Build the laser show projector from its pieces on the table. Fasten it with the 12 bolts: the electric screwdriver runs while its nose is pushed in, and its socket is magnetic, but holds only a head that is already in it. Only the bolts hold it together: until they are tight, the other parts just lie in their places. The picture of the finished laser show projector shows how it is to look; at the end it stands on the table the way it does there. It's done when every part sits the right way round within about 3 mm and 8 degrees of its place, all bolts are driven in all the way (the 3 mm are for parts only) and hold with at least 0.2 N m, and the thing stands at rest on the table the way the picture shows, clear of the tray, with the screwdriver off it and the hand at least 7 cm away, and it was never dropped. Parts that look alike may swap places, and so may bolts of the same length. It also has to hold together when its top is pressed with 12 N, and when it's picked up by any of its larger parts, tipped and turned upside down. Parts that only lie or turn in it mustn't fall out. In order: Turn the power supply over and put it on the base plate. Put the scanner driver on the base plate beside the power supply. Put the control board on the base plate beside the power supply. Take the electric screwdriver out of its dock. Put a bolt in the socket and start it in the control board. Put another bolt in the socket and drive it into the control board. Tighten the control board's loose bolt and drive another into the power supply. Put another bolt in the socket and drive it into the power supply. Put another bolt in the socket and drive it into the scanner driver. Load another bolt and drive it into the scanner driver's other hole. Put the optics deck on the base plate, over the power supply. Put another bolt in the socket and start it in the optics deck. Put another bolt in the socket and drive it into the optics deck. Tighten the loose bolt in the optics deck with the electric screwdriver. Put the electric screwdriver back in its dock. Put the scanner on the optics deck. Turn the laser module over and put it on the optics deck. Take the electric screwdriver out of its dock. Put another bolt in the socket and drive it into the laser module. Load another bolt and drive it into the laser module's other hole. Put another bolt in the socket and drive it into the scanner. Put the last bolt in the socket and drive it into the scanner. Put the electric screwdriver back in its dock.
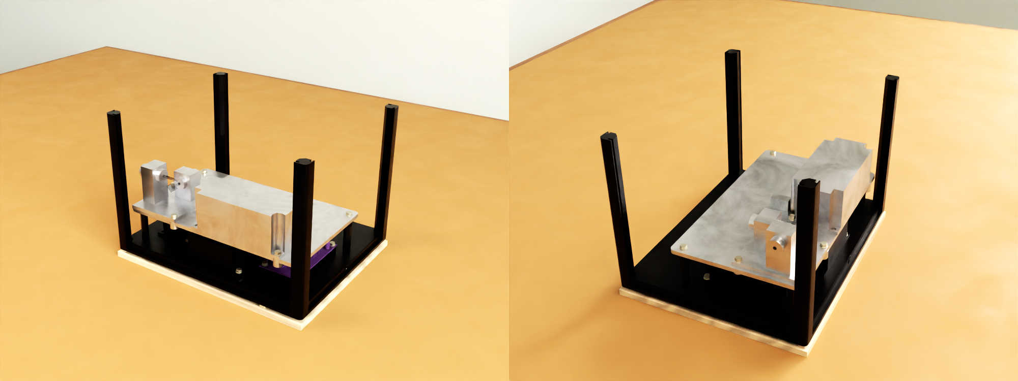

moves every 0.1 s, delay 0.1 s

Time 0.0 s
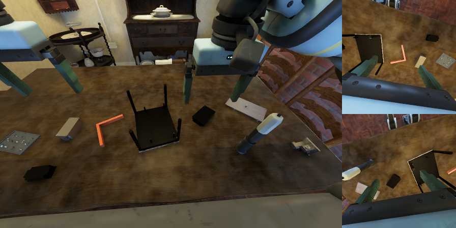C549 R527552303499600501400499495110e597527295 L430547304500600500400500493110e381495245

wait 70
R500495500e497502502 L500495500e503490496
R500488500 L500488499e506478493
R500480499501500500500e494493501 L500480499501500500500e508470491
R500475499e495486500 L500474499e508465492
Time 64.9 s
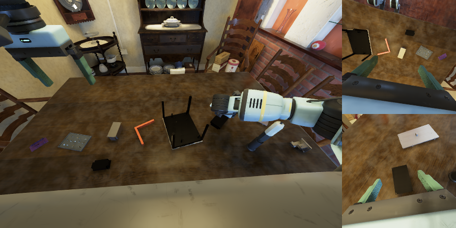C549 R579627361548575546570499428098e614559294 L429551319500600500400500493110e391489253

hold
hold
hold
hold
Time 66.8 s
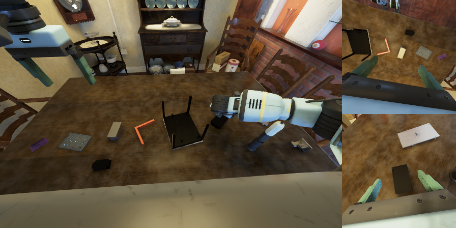C549 R579629360547575546570500428098e613560294 L429551319500600500400500493110e390489253

R499515500
R500515500
R501513500
R501510500
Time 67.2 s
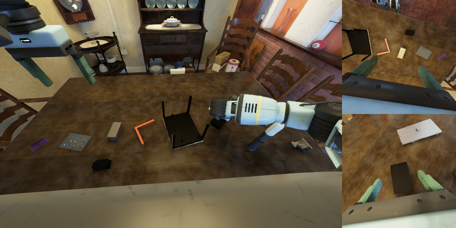C549 R579635360547575546570499428098e611563294 L429551319500600500400500493110e390489253

R500506500
hold
hold
hold
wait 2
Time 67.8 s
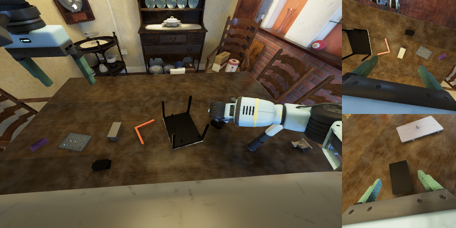C549 R579637360547575546570500429098e611565294 L429551319500600500400500493110e390489253

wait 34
R500500500500500500487
R501502501
R503505503500500500488
R506510506
R509515510
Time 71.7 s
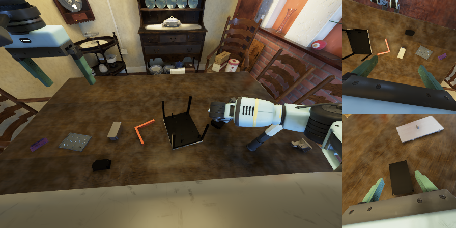C549 R580638361547575546570499428084e611565294 L429551319500600500400500493110e390489253

R511518513
R512518513
R512517511
R511517511501499500500
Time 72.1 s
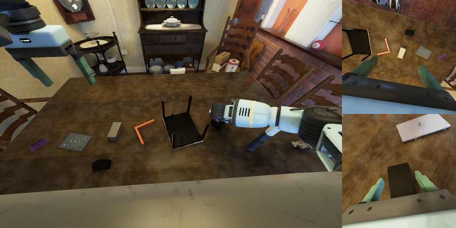C549 R584646366548575546570499428084e609568294 L429551318500600500400500493110e390489253

R510516510e493505502
R509514509
R507511507
R504510503
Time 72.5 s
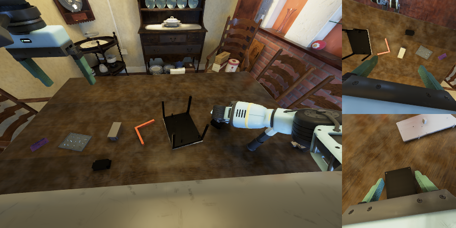C549 R589653371547575547570500429084e606571295 L429552319500600500400500493110e390489253

R502504503
hold
hold
R500501500500501500460
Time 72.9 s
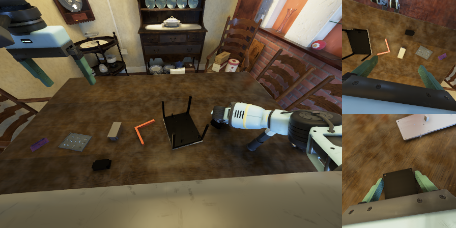C549 R590655372547575547570500429084e605573295 L429552319500600500400500493110e390489253

R501501500500501500460
R500500500500500500460
R500500500500500500490
R500500500500500500490
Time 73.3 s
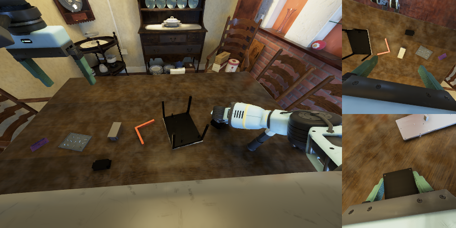C549 R590656372547575546570500429072e605573295 L429552319500600500400500493110e390489253

R500500500500500500490
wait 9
R500498500
R501496499
R501491499
R500485500
R498483500
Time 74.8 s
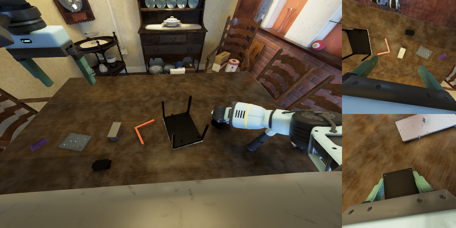C549 R591654371548575547570500429072e606572294 L429552319500600500400500493110e390489253

R497482499
R498485499
R499489500
hold
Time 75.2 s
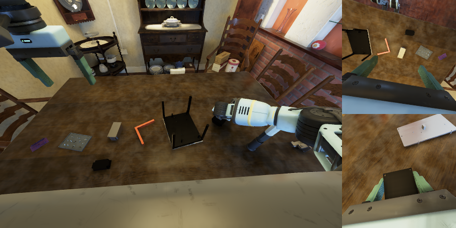C549 R590647371548575547570500429072e608569294 L429552319500600500400500493110e390489253

R499497500
hold
hold
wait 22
R500496500
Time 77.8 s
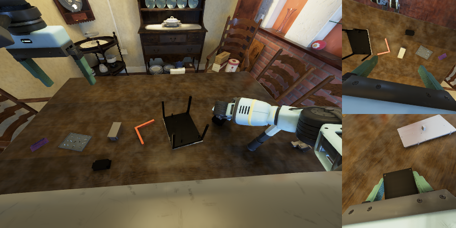C549 R590647372548575547570500429072e608569294 L429552319500600500400500493110e390489253

R499492500499500501500
R495488498499500503500
R490484495499501506500
R484481493498502510500
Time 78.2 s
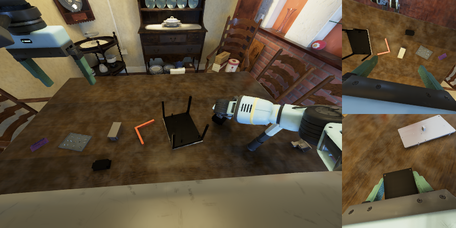C549 R588644371545576546570501429072e609567294 L429552319500600500400500493110e390489253

R478479491497502514500
R472478486496502518500e513487495
R467476482495503522500
R461475480494505525500
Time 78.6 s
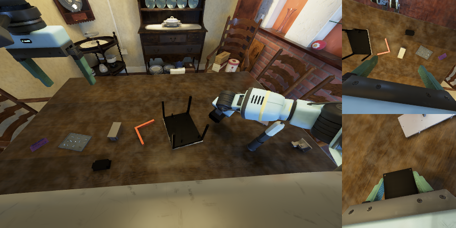C549 R578635366528587541566514426072e614562292 L429552319500600500400500493110e390489253

R457475479493505526500
R455475479492505526500e507494496
R455474478492505526500
R456472477491505525500
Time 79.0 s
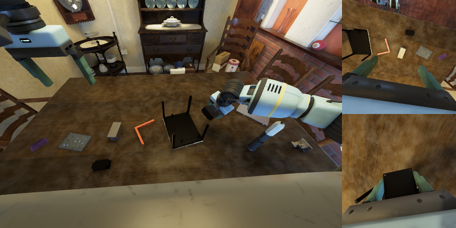C549 R560624357496595531552528419072e619559289 L429551318500600500400500493110e390489253

R456472475490505525500
R455473474489505526500
R454474474489505526500e503502497
R454473475488505525500
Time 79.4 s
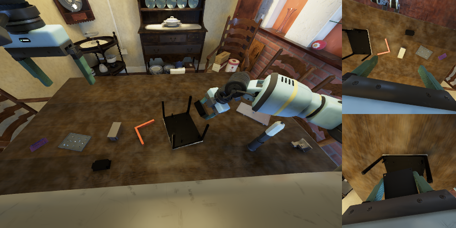C549 R541613346464591518534532411072e621560287 L429551318500600500400500493110e390489253

R454470476488505525500
R452470477487504524500
R450470476486503524500
R450469475486503524500
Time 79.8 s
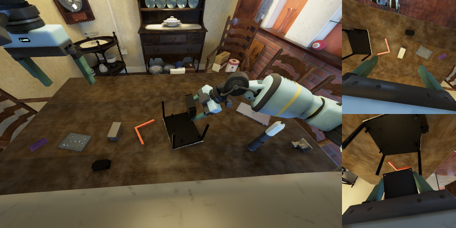C549 R520601336435576506518523404072e620562287 L429551318500600500400500493110e390489252

R452468475486503524500
R455469478487502522500
R460471481488501519500e486511506
R468475484490501516500
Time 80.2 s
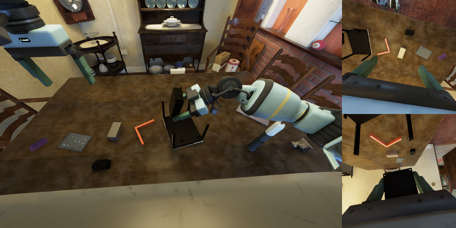C549 R500588326414551496509508401072e615568289 L429551318500600500400500493110e390489253

R476479487492501513500
R485487490494500508500
R492490494497500505500
hold
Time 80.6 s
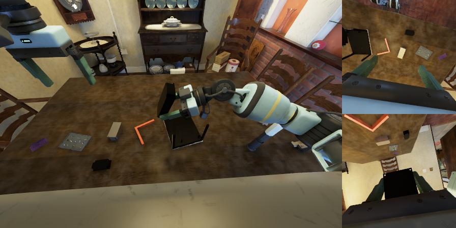C549 R491581321407536492508499400072e611572291 L429552319500600500400500493110e390489253

R499498499
hold
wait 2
B500496500
B500490500
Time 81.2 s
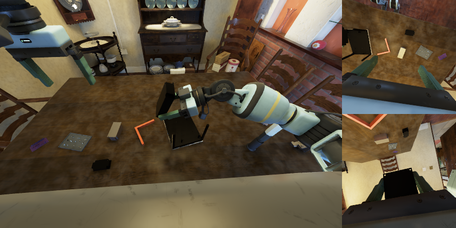C549 R491581321407535492507498400072e611572291 L429552319500600500400500493110e390489253

B500482500
B500475499
B500471499
B500469500
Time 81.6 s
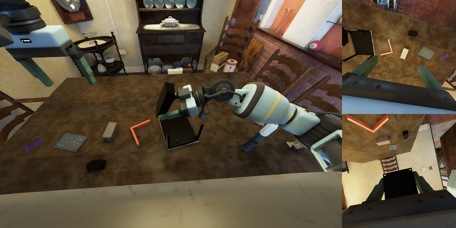C549 R491581321407535492507498400072e609572291 L429552319500600500400500493110e388489253

B500469500
B500471500
B500475499
B500482499
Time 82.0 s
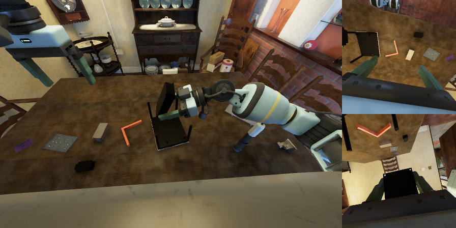C549 R490581321407535492507498400072e609572291 L429551319500600500400500493110e388489253

B500489500
hold
hold
hold
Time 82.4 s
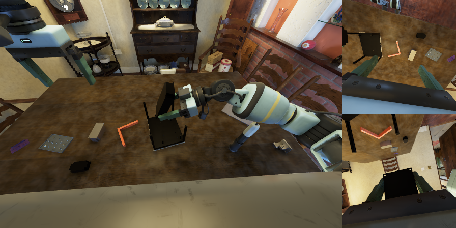C549 R491581321407535492508498400072e611572291 L429551319500600500400500493110e390489253

hold
hold
hold
hold
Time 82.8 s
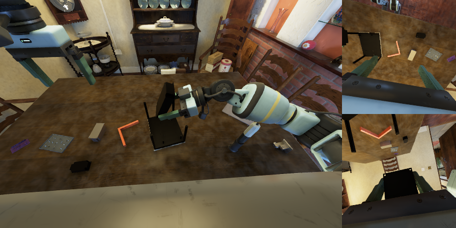C549 R490581321407535492508498400072e611572291 L429552319500600500400500493110e390489253

hold
hold
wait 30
L498499499500499500500
L494498499501497499500
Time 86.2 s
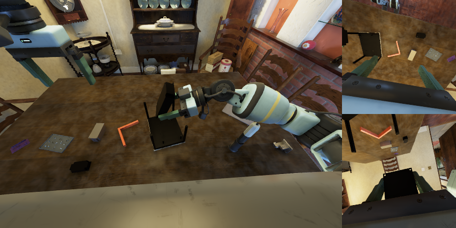C549 R491581321407535492507498400072e611572291 L429552319500600500400500493110e390489253

L491498498501496499500
L487497497501494498500e495498489
L484496497502492497500
L481495496502490497500e491499483
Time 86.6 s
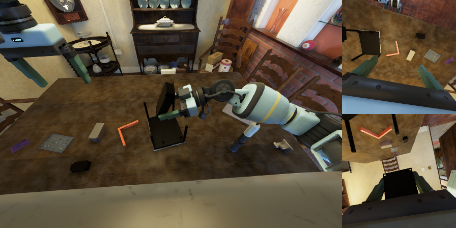C549 R491581321407535492507498400072e611572291 L425551318502600501401502487110e388489250

L479496495502489496500
L477495493503488495500e488501478
L475496492503487495500e488502475
L474497491503486494500e487504474
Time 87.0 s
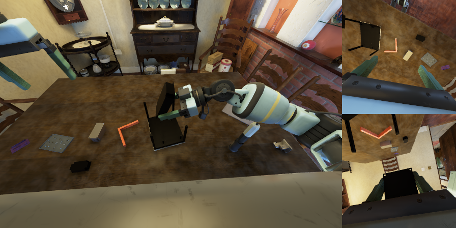C549 R491581321407535492507498400072e611573291 L416549316508600506405509471110e383489241

L473499490503484492500e485508473
L473499488503484490500e484510471
L475502488502484489500e484513471
L477504488502484488500e484516472
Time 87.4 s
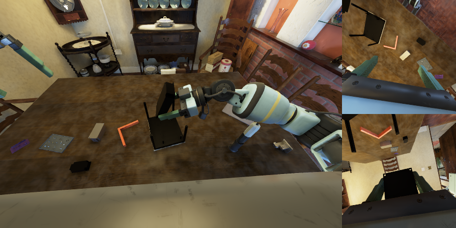C549 R491581321407535492507498400072e611572291 L405548311518598513416522451110e376492229

L480507488502484486500e483520472
L483509488502484485500
L487512490501485484500e484525476
L491514492500486483500
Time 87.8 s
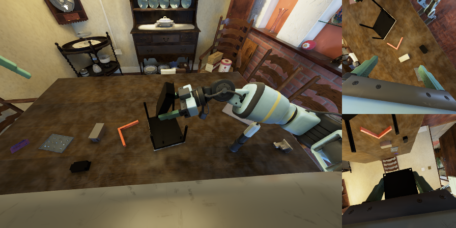C549 R491580321407535492507498400072e611572291 L396551306533592522436539434110e369501217

L496514494500487482500
L502516496499488481500
L507516498499490481500e488533490
L512516501498492481500e488536495
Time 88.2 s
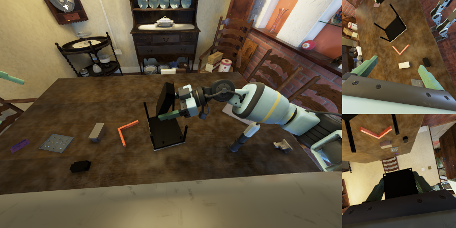C549 R491581321407535492507498400072e611572291 L395558303552580531464553423110e363514209

L517515503497493481500e490536500
L522512507495493480500e491536505
L526508512493493480500e492537512
L529505515492494481500e494536518
